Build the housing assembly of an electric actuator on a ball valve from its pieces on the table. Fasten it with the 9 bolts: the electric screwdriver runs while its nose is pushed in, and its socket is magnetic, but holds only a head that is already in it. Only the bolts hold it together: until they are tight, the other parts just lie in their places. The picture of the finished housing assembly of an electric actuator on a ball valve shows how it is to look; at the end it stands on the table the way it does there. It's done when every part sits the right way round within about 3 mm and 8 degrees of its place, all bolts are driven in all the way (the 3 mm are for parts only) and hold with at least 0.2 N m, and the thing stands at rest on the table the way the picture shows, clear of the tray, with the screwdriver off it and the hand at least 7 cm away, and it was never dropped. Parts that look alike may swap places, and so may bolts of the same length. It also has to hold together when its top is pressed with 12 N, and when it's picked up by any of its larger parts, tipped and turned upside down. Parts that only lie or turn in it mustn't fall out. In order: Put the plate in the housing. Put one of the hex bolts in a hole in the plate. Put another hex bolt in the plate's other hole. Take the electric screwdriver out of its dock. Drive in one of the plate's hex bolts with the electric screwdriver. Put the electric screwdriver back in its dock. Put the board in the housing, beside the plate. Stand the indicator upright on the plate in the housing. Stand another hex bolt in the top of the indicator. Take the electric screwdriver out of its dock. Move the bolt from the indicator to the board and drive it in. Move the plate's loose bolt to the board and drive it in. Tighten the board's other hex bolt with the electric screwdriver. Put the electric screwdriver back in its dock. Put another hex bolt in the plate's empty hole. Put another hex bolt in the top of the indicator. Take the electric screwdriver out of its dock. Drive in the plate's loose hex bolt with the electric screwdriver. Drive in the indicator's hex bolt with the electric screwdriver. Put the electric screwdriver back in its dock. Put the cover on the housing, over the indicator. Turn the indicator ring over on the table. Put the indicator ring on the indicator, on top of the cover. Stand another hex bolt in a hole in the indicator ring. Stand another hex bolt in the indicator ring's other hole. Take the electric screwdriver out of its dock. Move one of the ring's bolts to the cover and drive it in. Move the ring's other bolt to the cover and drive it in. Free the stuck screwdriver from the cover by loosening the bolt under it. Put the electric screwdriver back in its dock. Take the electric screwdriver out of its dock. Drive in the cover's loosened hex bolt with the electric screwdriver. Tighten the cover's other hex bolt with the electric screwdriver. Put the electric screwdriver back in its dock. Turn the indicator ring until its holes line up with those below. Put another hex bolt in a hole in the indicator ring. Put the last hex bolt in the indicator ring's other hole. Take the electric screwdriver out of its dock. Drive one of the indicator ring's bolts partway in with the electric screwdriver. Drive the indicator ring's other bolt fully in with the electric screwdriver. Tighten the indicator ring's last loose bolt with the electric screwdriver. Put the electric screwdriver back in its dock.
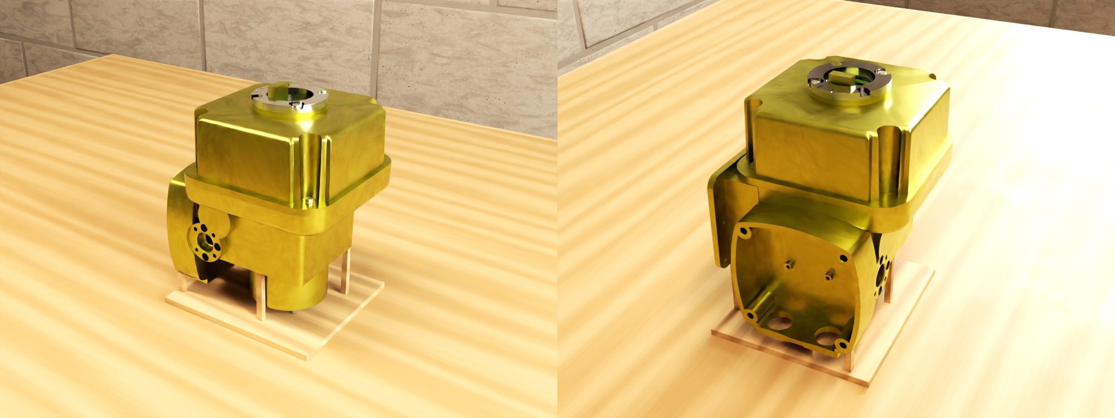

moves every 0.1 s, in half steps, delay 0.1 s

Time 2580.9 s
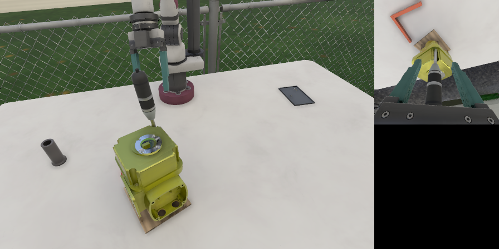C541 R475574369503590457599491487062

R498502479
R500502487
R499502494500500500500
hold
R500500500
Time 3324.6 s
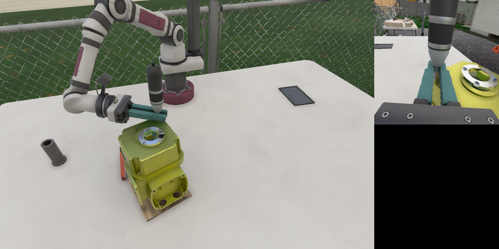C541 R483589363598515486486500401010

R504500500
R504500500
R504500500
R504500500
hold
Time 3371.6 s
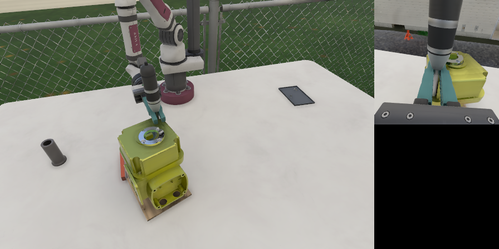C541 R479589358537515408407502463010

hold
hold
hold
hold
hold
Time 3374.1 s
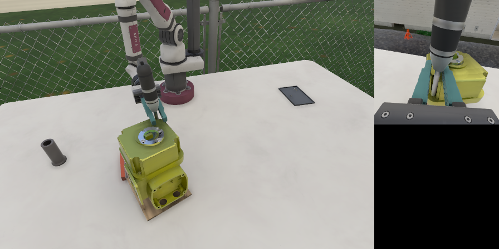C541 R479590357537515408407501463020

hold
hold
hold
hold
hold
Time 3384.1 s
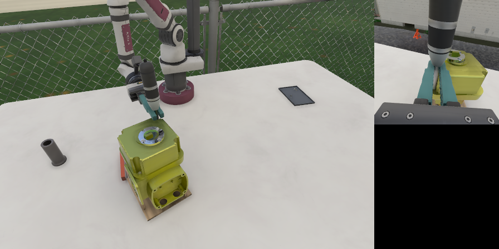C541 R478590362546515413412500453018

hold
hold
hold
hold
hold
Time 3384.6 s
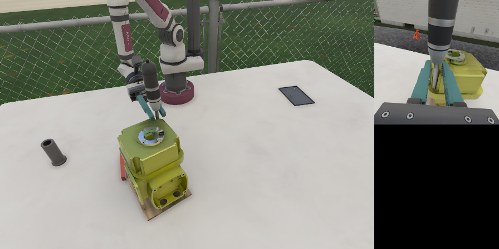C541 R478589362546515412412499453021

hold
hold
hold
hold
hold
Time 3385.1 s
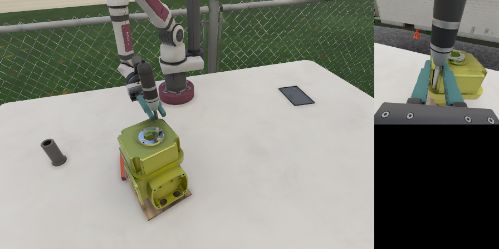C541 R478589362546515413412499453021

hold
hold
hold
hold
hold
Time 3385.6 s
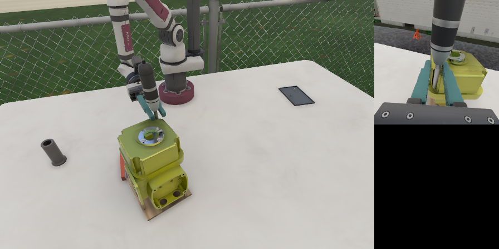C541 R478589362546515413412499453021

hold
hold
hold
R502498499500494500500
R503498501498478501500
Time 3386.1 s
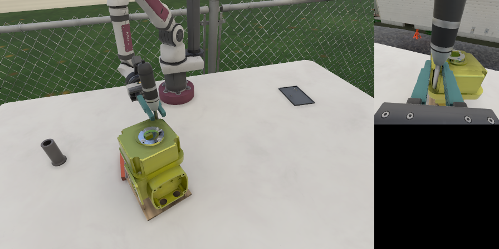C541 R478589362546515413412499453021

R504500503498468501500
R502502504499462503500
R502502504499462503500
R502502504499462503500
R502500504498462501500
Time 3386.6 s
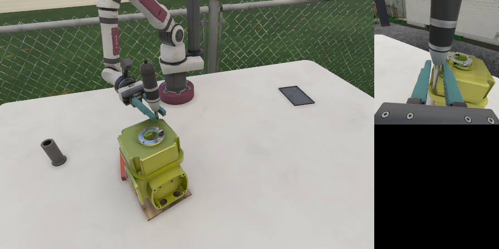C541 R479589363570515430430497429021

R503500505498462501500
R503500505498464501500
R505500504498464501500
R504500503498462501500
R502500504498462501500
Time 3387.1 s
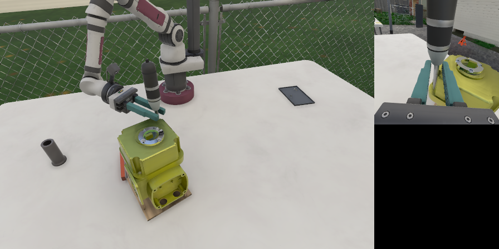C541 R480589364590515458458495409021

R501500506500464500500
R501500506500464500500
R502500504500470500500
R501502502497484499500
hold
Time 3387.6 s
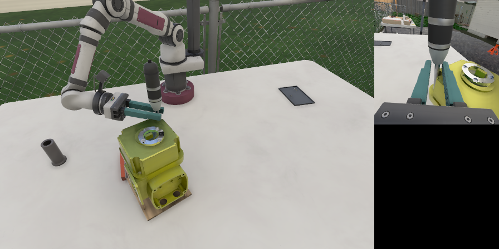C541 R480589365598516487488495401021

hold
R500500500500502500478
hold
hold
hold
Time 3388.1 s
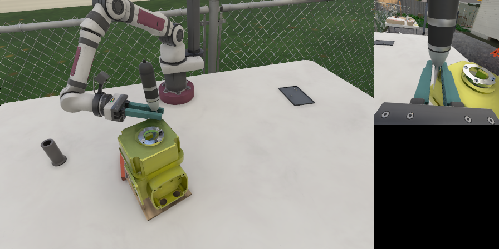C541 R480590365598515487488494401010

hold
hold
hold
hold
R501500502503504501500
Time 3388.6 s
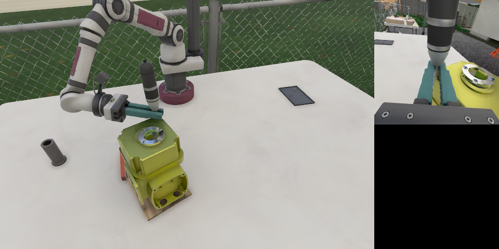C541 R480590365598515487488493401010

R500500500503518501500
R499498498502528499500
R499498498502532499500
R499498498504532498500
R499498498504532498500
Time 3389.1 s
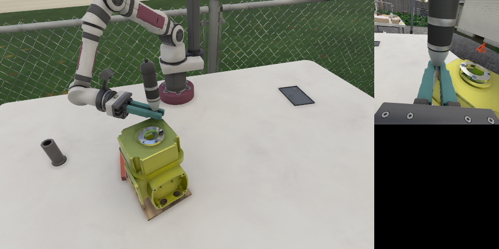C541 R480590364593515467468493406010

R498498496502532499500
R497498499502532499500
R497498499502532499500
R497498499502530499500
R497498499502530499500
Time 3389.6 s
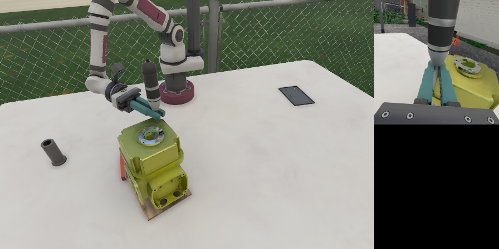C541 R480590363580514441441494419010

R497498499502534499500
R497498499502534499500
R497498499504530498500
R497498499504530498500
R498498501502530499500
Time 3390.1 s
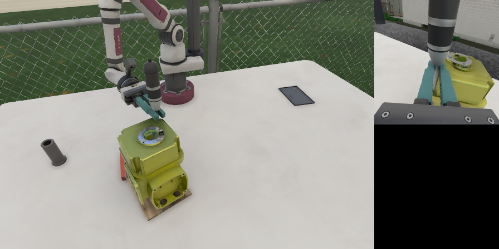C541 R479590362558515420420494441009

R497500504502526499500
R497500504
R499500503502504499514
R499500503502500499511
hold
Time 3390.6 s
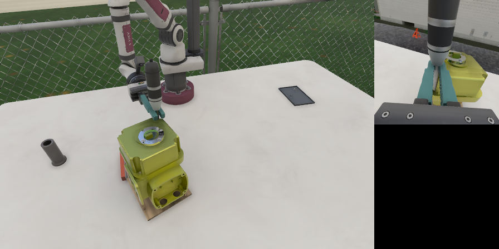C541 R479590362546515412412494453015

hold
hold
hold
hold
hold
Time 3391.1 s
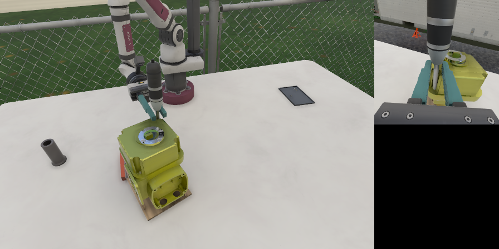C541 R478590362546515412412495453021

hold
hold
hold
hold
hold
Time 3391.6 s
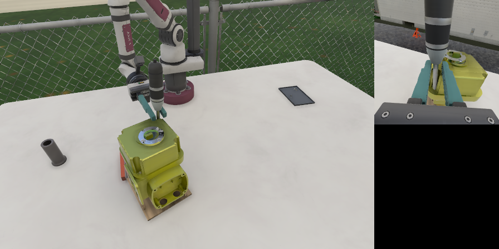C541 R478590362546515413412495453021

hold
hold
hold
hold
hold
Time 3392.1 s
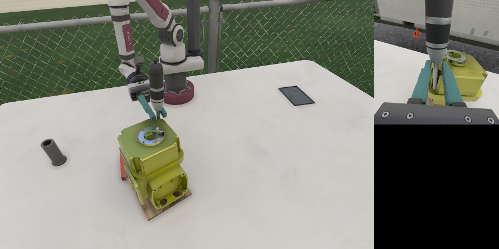C541 R478590362546515413412495453021

hold
R500500500500494500500
R503500501498482501500
R506500503498470501500
R506500503500464500500
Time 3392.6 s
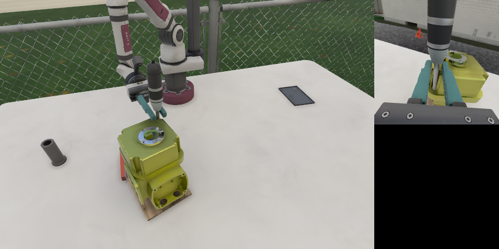C541 R479589362553515417416494446021

R505500504500462500500
R505500504500462500500
R505500504500462500500
R505500504500462500500
R503500505500462500500
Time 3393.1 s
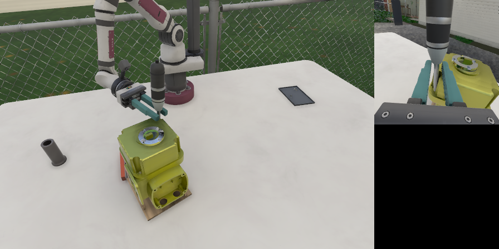C541 R480589363578515440440494420021

R503500505500462500500
R503500505500462500500
R502500504500464500500
R502500504500464500500
R503500505500462500500
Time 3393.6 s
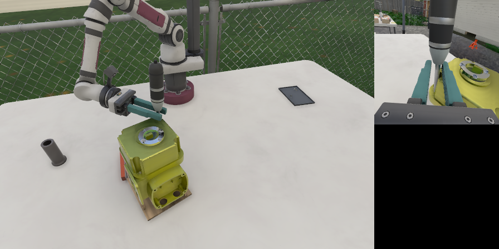C541 R481589364594515470471494405021

R500500504500468500500
R501500502502484499500
hold
R500500500
R500500500500500500479
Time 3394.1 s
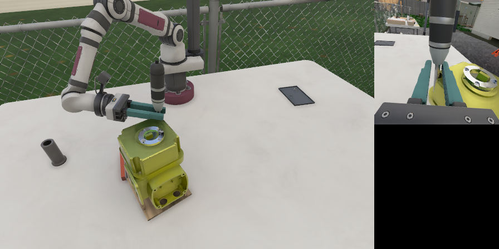C541 R482589365598515488489495401021

R500500500
hold
hold
hold
R501500502500500500500
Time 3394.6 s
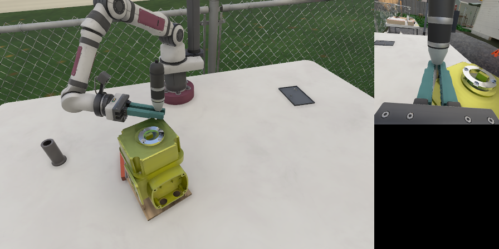C541 R481589365598515488489494401010

hold
hold
R501500502502506499500
R502500499502518499500
R501500497502526499500
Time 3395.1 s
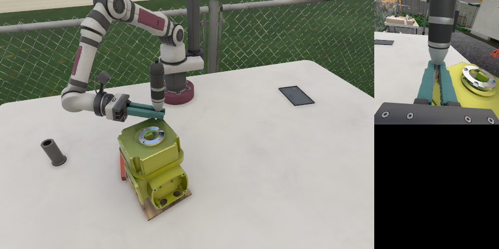C541 R481589365598515484485493401010

R501500497502530499500
R501500497502532499500
R501500497502532499500
R501500497502530499500
R499500498502530499500
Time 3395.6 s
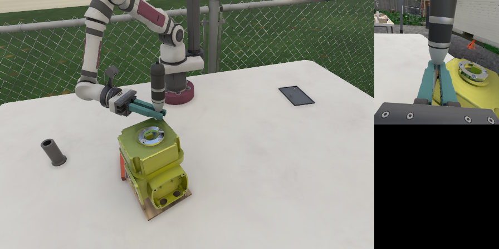C541 R481589363589515456457493410010

R499500498504532498500
R499500498504532498500
R499500498502532499500
R501500497502530499500
R501500497502530499500
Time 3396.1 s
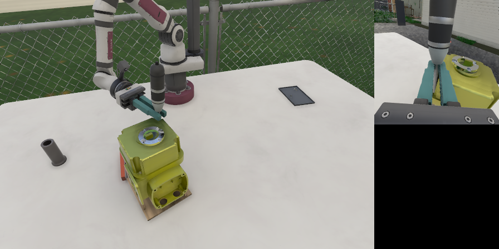C541 R480589362572515432432493427010

R498500496502530499500
R498500496502532499500
R498500496502532499500
R499500498502526499500
R500500500501514497500
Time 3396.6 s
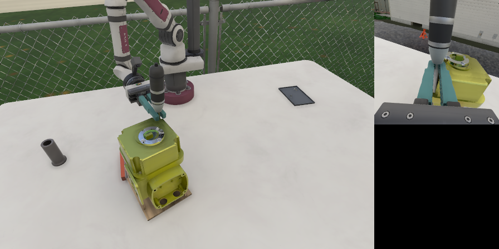C541 R479589361549515414414494450009

R501500502499504498515
R503502501500500500511
R502502499
hold
hold
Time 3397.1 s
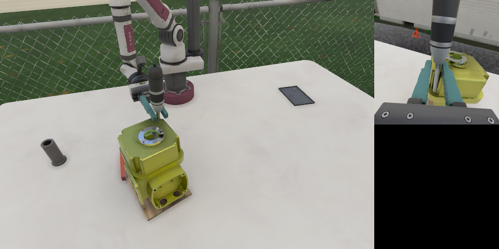C541 R479590361546515412412494453021

hold
hold
hold
hold
hold
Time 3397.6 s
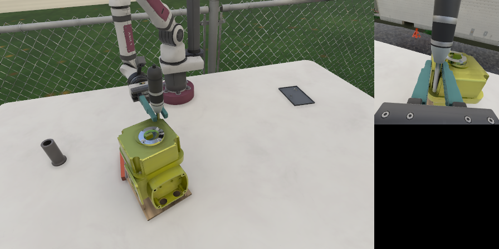C541 R479590361546515412412494453021

hold
hold
hold
hold
hold
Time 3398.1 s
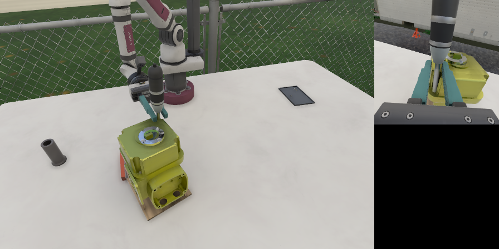C541 R479590361546515412412494453021

hold
hold
hold
hold
R502498499501492497500
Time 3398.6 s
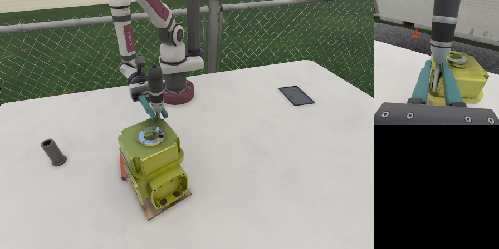C541 R479590361546515412412494453021

R503498501503478494500
R503500501503468494500
R504502503503464496500
R504502503504462498500
R503500501502462499500
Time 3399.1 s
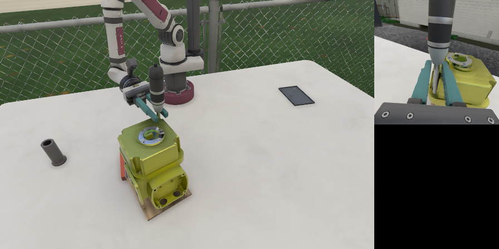C541 R480589361565515426425499434021

R503500501502462499500
R504500503502462499500
R503500505502462499500
R503500505502464499500
R503500505502464499500
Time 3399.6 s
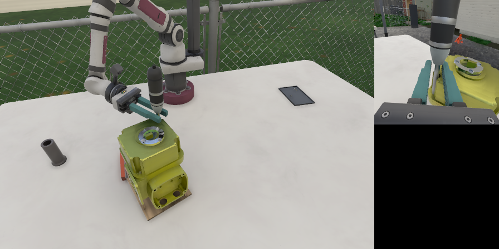C541 R481589362587515454453501412021

R503500505502462499500
R503500505502462499500
R501500506502464499500
R500500504502472499500
R501500502
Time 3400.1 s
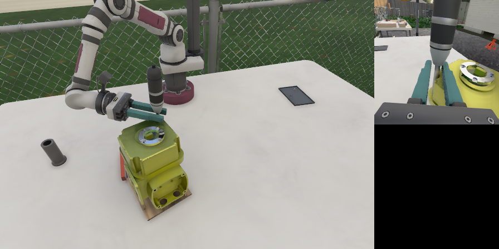C541 R482589364598515486485503401021

hold
hold
R500500500500500500479
hold
hold
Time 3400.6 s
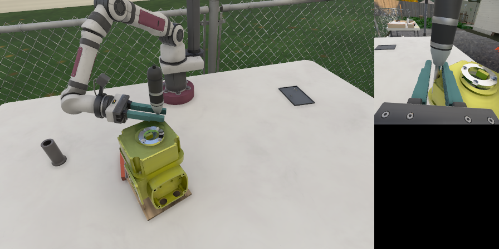C541 R482589364598515489488503401016

hold
hold
hold
hold
hold
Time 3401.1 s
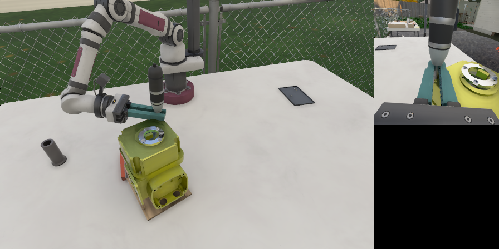C541 R482589364598515489488503401010

R499500498500506500500
R498500496500520500500
R497500495500530500500
R497500495500532500500
R495502496500530500500
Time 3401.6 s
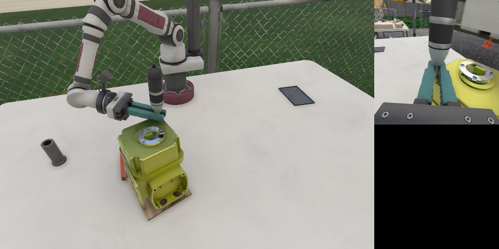C541 R482589362594515470469503405010

R496500497498530501500
R498500496498532501500
R497500495500532500500
R495500496500530500500
R495500496500530500500
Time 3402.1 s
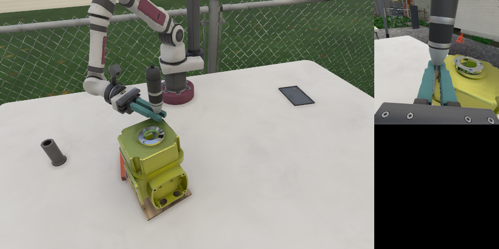C541 R481589361581515444443503418010

R495500496500532500500
R495500496500532500500
R495500496500530500500
R495500496500530500500
R495500498500530500500
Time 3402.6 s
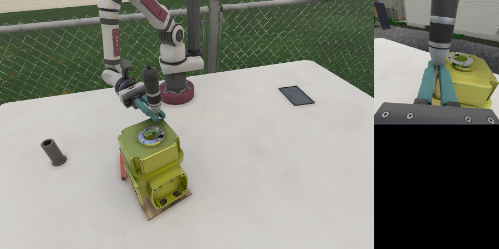C541 R479589360561515422421504439010

R495500498500532500500
R496500500500524500500
hold
R499500498500502500514
R499500498498500501512
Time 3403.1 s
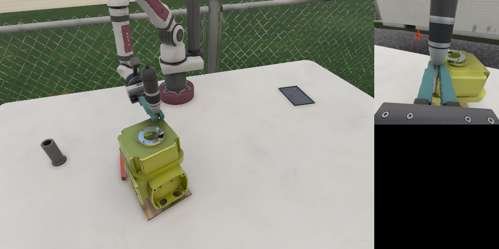C541 R478589360547515413412504453010

hold
R500500500500500500500
hold
hold
hold
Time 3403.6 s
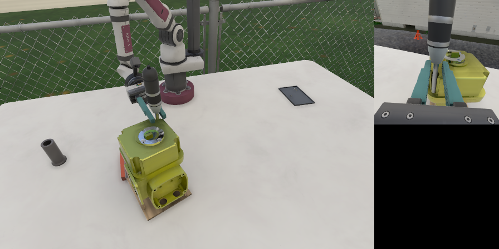C541 R478589360547515413412503453021

hold
hold
hold
hold
hold
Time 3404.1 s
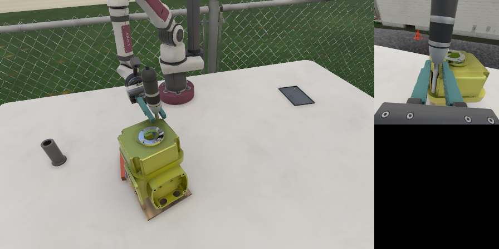C541 R478589360547515413412503453021

hold
hold
hold
hold
hold
